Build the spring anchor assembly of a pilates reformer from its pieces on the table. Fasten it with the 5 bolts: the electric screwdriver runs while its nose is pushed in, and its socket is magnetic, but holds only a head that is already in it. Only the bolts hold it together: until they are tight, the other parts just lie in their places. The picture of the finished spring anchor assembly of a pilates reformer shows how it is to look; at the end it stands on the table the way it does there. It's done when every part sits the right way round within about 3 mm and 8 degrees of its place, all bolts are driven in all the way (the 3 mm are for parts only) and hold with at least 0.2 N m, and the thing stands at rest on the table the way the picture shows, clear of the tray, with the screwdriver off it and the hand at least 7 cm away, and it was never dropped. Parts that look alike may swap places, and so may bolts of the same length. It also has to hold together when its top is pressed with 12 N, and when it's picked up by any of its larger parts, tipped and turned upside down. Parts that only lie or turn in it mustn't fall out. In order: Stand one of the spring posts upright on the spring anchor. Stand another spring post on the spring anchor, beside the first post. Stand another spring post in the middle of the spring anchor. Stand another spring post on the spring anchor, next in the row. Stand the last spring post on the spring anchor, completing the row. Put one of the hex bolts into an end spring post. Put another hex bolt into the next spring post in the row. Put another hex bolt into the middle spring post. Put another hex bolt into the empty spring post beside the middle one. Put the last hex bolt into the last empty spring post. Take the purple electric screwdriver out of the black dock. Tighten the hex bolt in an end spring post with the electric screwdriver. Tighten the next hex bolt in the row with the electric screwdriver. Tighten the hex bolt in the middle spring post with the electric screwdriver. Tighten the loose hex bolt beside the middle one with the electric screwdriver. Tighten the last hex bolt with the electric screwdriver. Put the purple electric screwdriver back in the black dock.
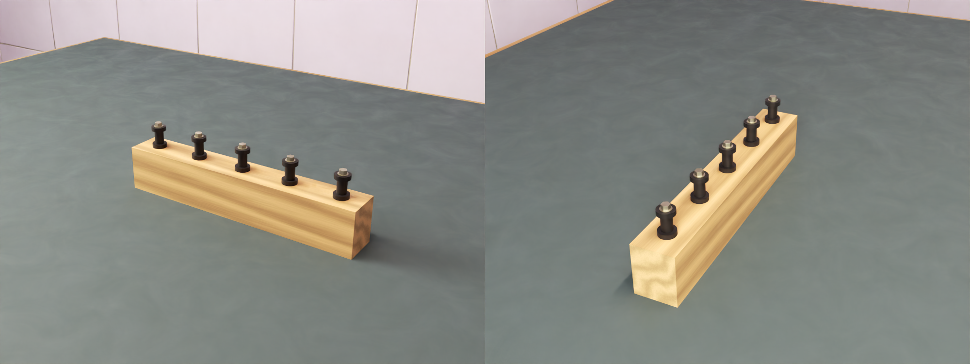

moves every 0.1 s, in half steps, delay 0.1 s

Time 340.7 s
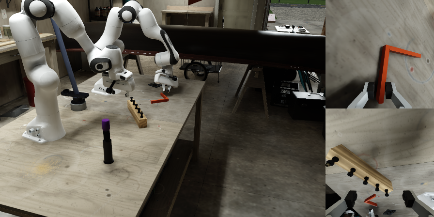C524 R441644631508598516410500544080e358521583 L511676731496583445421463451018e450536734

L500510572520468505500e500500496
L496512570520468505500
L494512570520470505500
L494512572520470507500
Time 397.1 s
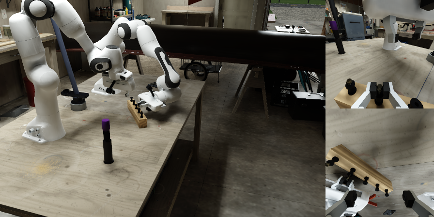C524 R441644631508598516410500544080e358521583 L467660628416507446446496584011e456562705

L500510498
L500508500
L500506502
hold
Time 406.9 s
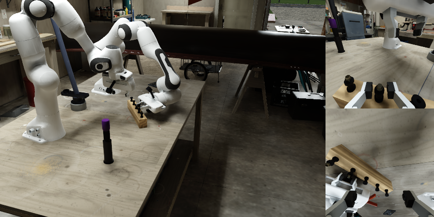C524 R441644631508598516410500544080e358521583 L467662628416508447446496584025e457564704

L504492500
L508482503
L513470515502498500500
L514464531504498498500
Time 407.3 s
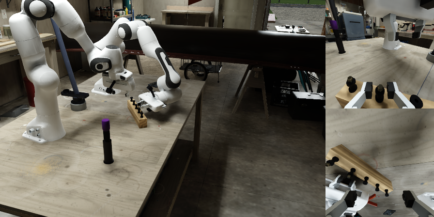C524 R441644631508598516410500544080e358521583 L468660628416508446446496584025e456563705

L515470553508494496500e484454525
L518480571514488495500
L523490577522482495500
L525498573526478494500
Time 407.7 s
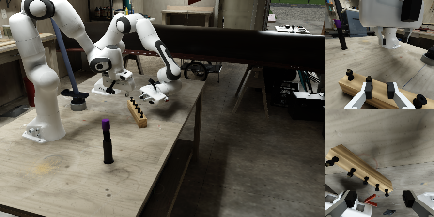C524 R441644631508598516410500544080e358521583 L472654641420515441440491579025e453553711

L526506570528476496500
L528514570528474496500
L528516570526474496500
L527520572526474498500
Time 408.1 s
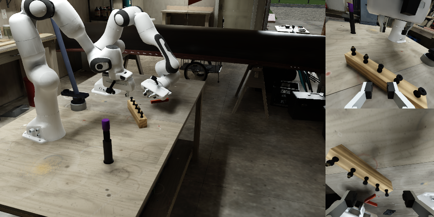C524 R441644631508598516410500544080e358521583 L478656657434530431425478563025e449543719

L524522571526474500500
L522522569524474502485e485482519
L522522567524472502500
L522522567524472502500
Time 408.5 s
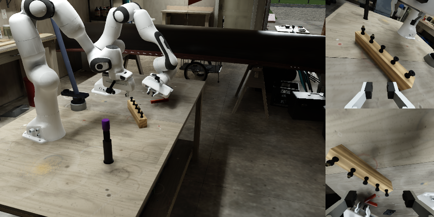C524 R441644631508598516410500544080e358521583 L483660672448543426415467541023e446538724

L522520569522470503500
L522520569522470503500
L522520567520470505500
L520522565520470505500
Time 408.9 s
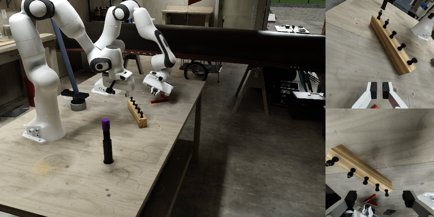C524 R441644631508598516410500544080e358521583 L488665687464554424409460514009e444535729

L516522569520470505500
L512520571520470505500
L509518576520468505500
L507514574518468507500
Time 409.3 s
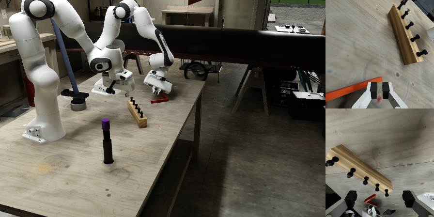C524 R441644631508598516410500544080e358521583 L492670703480564426411456486009e444533733

L505512574518468507500
L502512572518470505500
L502512572518468505500e493494510
L502514572518468507500
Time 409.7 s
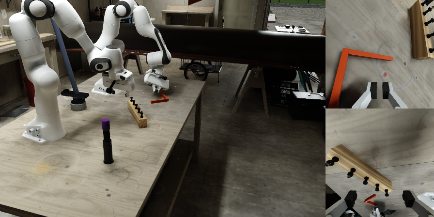C524 R441644631508598516410500544080e358521583 L493672719494573432420456459009e442531738

L502512570518468507500
L500510568518470507500
L498508568518470507500
L496508568519468509500
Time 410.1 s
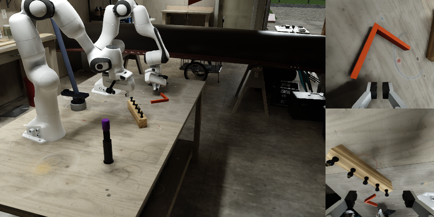C524 R441644631508598516410500544080e358521583 L492675737506583444437460433009e440529741

L494506566519468509500
L492504565519470509500
L492502563519470509500
L494502563521470509500
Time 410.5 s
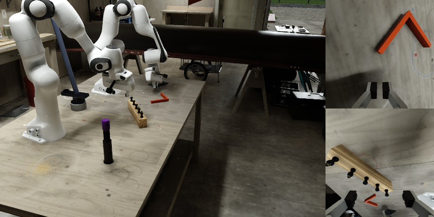C524 R441644631508598516410500544080e358521583 L491676750512589456456465417009e440529743

L494502563521470511500
L494502563519470511500
L490500563519470511500
L486500563519470511500
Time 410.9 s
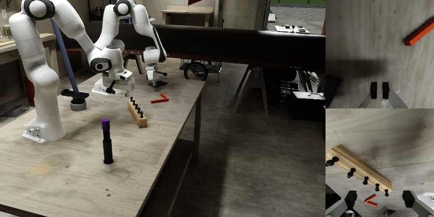C524 R441644631508598516410500544080e358521583 L489676764513595473479476405009e439529744

L486500563519470513500
L488500563519470513500e509508485
L486500561519472515500
L482500561519474515500
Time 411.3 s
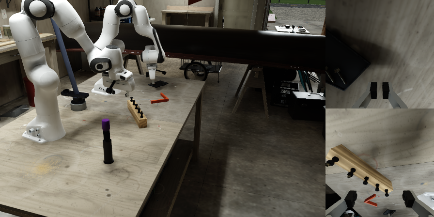C524 R441644631508598516410500544080e358521583 L486676777508599488504488401009e441529743

L482502563517478511500
L484504561513484509500e525518480
L485508553506490506500
L490510539504496502500
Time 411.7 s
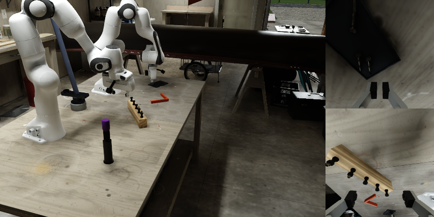C524 R441644631508598516410500544080e358521583 L482676791500600499519499402009e445532740

L495516522502498502500
L498520506
L500516500
L500506500
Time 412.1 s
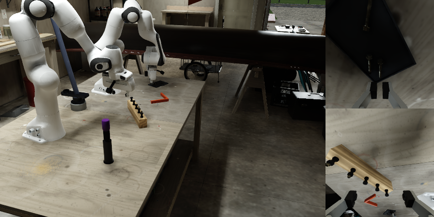C524 R441644631508598516410500544080e358521583 L481680795499600500521500402009e451536739

hold
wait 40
L500502500
L500506498
L500508498
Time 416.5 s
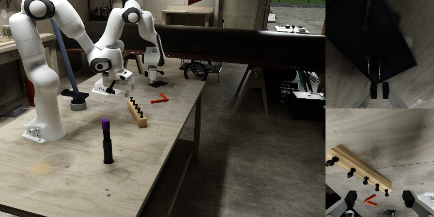C524 R441644631508598516410500544080e358521583 L481680795499600500521500402009e452537739

L500510498500498500500
L500510498
L500508500
L502506502
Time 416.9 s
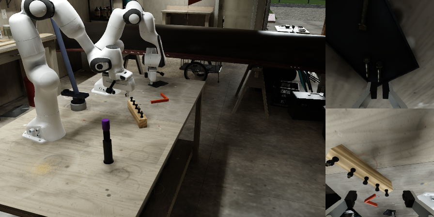C524 R441644631508598516410500544080e358521583 L481682794499600500522500402009e454539738

L502506500
L500506500
L500504502
L500502502500500500507
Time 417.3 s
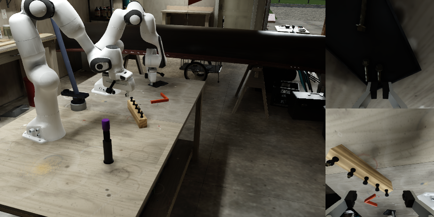C524 R441644631508598516410500544080e358521583 L482684794499600500522500402009e456540738

L500502500
hold
hold
L504500500
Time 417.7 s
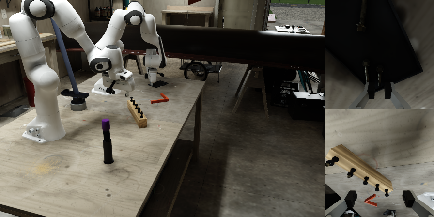C524 R441644631508598516410500544080e358521583 L482684794499600500522500402016e456540738

L510500501
L516500503
L518500503
L516500503
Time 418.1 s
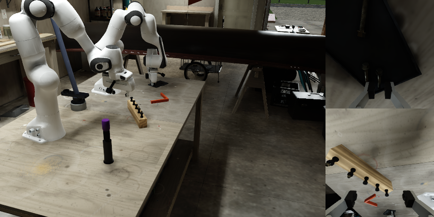C524 R441644631508598516410500544080e358521583 L484684795499600500522500402016e457541737

L516500505
L516500505
L516502503
L516502503
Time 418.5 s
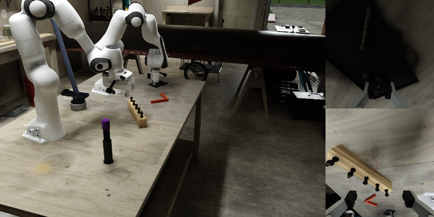C524 R441644631508598516410500544080e358521583 L487684796499600500522500402016e458542737

L518500503
L516498503
L508500500
hold
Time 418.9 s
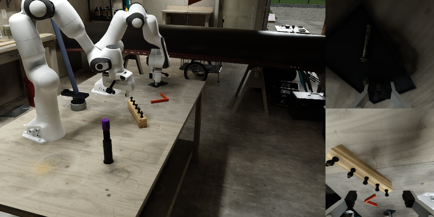C524 R441644631508598516410500544080e358521583 L491684796499600500522500402016e459543736

L500502500
hold
L498500502
L500500502
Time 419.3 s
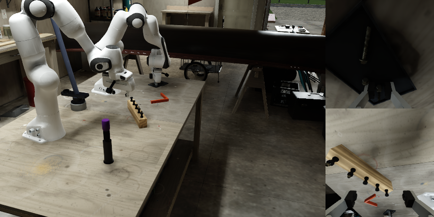C524 R441644631508598516410500544080e358521583 L491685796499600500522500402016e460544736

L500502500
L500504500
L500502500
hold
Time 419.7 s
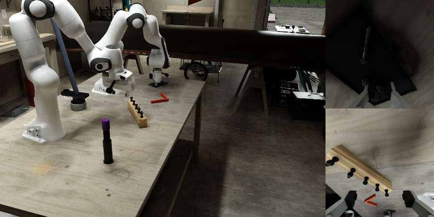C524 R441644631508598516410500544080e358521583 L491685796499600500522500402016e460544736

L500500500500500500484
L500500500
hold
hold
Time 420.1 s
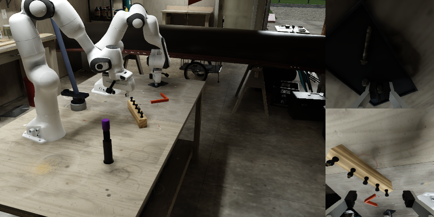C524 R441644631508598516410500544080e358521583 L491685796499600500522500402011e460544736

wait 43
L500494500
L500482500
L498474494
L495476484498502498500
